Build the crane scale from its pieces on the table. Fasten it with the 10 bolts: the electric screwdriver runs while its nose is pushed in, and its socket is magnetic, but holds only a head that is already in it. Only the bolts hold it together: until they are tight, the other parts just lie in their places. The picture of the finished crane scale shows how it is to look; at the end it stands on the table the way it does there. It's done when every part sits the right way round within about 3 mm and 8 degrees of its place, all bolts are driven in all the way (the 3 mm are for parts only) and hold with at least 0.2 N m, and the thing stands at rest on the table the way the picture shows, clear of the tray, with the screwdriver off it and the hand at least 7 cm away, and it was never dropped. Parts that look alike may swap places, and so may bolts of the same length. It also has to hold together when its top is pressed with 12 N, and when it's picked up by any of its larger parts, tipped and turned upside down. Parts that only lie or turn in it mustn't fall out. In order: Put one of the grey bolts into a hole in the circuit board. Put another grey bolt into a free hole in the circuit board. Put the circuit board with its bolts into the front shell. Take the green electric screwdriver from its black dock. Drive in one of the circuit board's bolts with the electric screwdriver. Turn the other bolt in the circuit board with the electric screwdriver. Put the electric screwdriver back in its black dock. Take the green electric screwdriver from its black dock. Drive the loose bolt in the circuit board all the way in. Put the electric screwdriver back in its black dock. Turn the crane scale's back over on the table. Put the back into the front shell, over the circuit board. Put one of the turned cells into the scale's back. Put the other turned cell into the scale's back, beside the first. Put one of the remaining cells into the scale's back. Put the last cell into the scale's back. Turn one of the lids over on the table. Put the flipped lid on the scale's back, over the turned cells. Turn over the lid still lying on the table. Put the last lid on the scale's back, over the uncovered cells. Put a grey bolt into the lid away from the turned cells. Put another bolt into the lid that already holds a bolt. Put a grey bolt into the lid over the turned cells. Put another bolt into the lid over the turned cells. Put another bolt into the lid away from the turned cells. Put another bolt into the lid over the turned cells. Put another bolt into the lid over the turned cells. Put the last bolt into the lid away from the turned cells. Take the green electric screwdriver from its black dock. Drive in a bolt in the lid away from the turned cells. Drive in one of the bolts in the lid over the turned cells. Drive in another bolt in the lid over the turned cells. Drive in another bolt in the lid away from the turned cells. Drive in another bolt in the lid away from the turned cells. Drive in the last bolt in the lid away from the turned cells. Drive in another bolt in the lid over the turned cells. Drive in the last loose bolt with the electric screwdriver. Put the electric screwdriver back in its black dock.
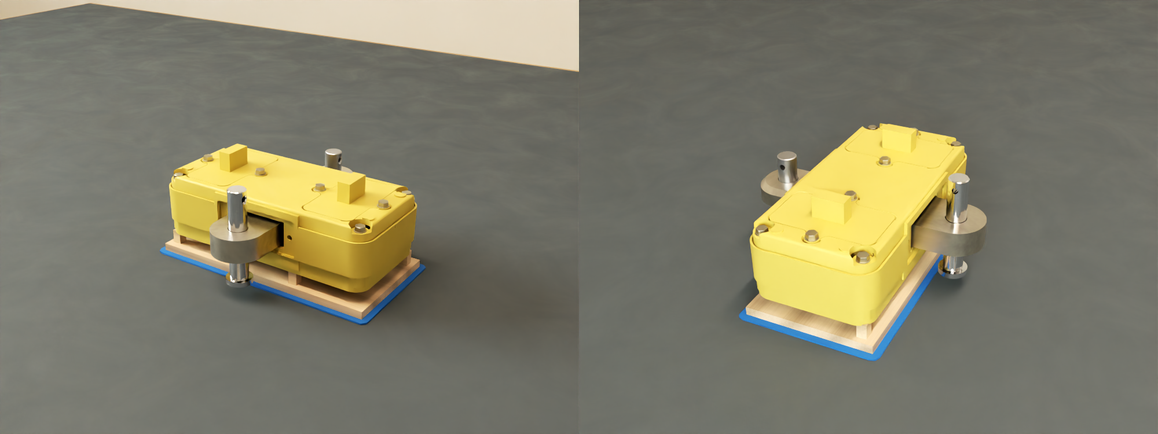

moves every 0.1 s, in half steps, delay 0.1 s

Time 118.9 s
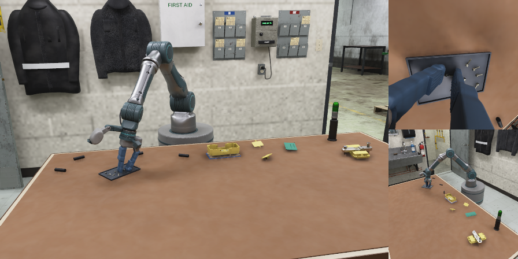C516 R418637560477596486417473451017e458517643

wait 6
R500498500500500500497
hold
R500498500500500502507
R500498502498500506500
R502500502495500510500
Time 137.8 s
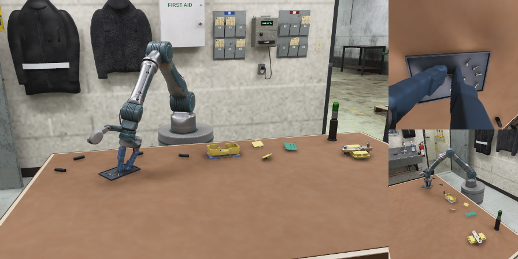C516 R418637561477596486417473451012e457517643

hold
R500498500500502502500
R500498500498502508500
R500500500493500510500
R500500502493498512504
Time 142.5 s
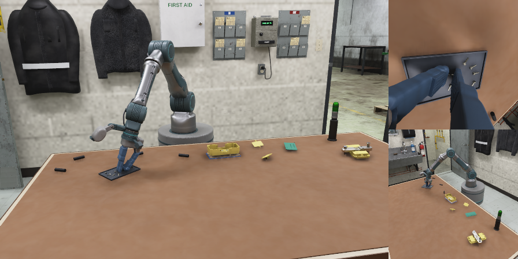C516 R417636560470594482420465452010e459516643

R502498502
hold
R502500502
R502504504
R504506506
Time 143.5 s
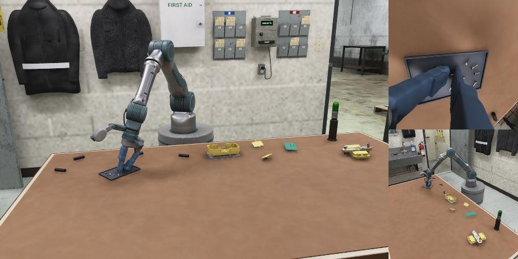C516 R418636561470594482420465452007e459516644

R502496502500500500511
R502490502502500498500
R500484502502500496500
R498476502502500492500
R500474502505500490500
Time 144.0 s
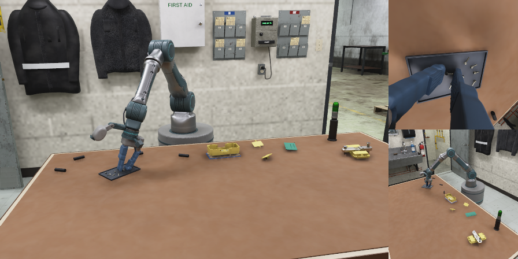C516 R418635561471594483419466451017e459515644

R500474500504500492500
R502482502504500494500
hold
R500496502
hold
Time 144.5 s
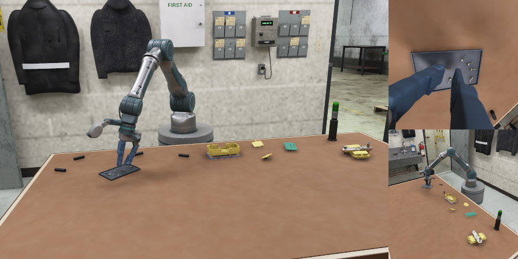C516 R418630561477596487417473450017e458515645

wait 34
R500494500500498500500
R500490498502492500500
R496484496508478500500
R490482492514462501500
R483484487518444499500
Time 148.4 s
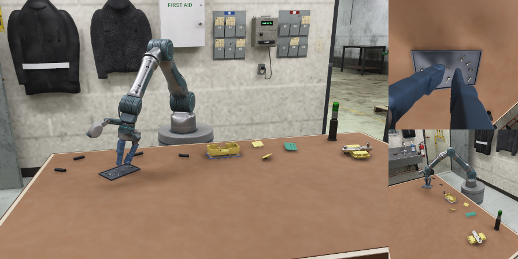C516 R418629560478597487421474444017e458515645

R477488485522432497500
R475492483522424495500
R477494483520420493500
R479494483516420491500
R479494481515420489500
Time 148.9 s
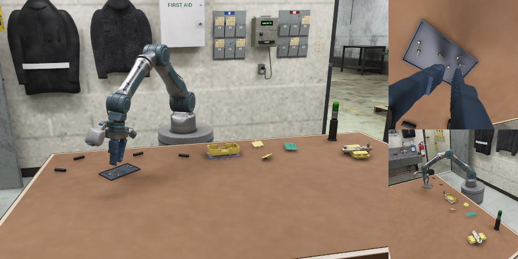C516 R412626556487599495469491405017e453521640

R479496481511422489500
R481498483509426488500
R485496489505442490500
R490496495502460492500
R496496498502478496500
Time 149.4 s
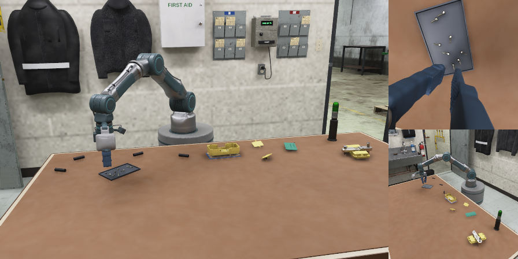C516 R407626551499600500534500406017e446531634

hold
hold
R502498502
hold
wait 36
R506500506500500500493
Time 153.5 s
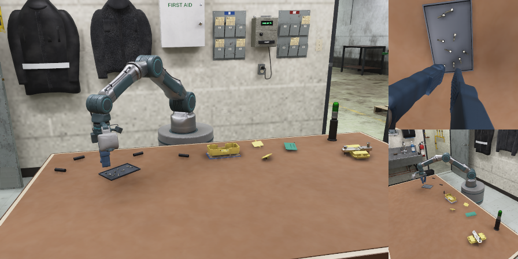C516 R407626551500600501543501409017e445533634

R511504515
R521514523500500500483
R528524531
R530534532500502500500
R523532523
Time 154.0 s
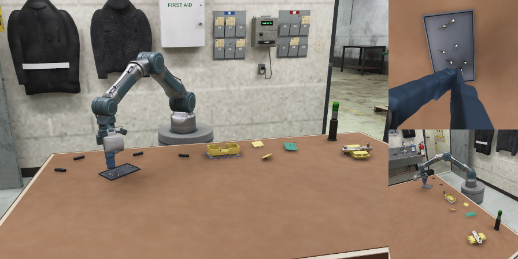C516 R411630556500600501542501409000e446529636

R513526515
R504516508
R500506508
R497500510
R495496512
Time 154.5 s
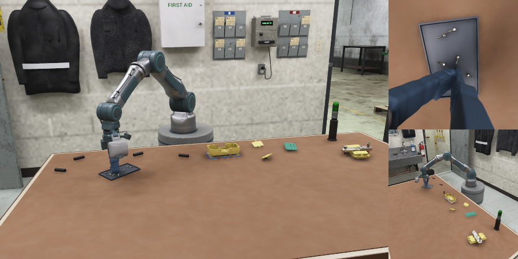C516 R413636558500600501542501409000e447528636

R495494510
R498490506
R502486502
R502484500
R502486500
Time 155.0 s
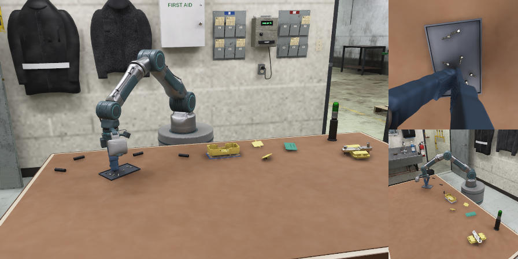C516 R412634560500600501542501409000e447526638

R502490500
hold
R502496500
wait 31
R500496500
R500490498500502500500
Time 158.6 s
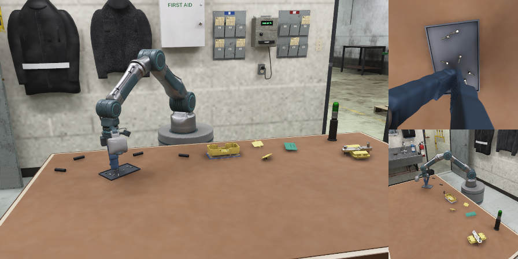C516 R413632559500600501542501409000e448526638

R499484490498508500514
R495476476498518500509
R492474464500526500517
R490474453500530500500
R490480455500530500500
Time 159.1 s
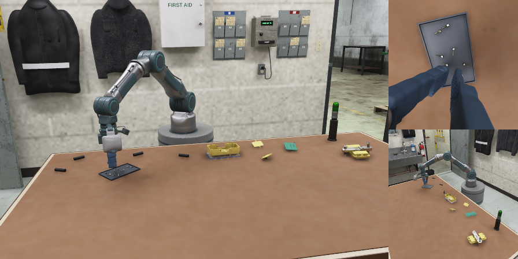C516 R411628554501600500531500405007e447528636

R492486468500522500500
R495492482500514500500
R498494494498506500500
hold
hold
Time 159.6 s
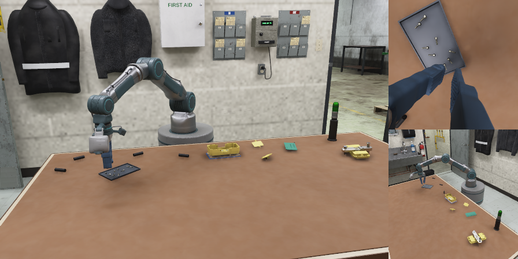C516 R410626547501600501514501401017e446535631

hold
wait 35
R500498502500500500495
R506500506
R513506515500500500490
R525512527
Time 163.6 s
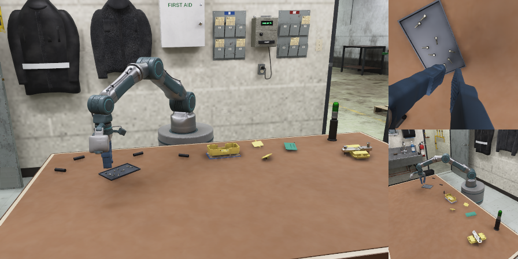C516 R410626547501600500514500401011e446534632

R532520540500500500495
R534524542500498500500
R528528533
R519526521
R509522510
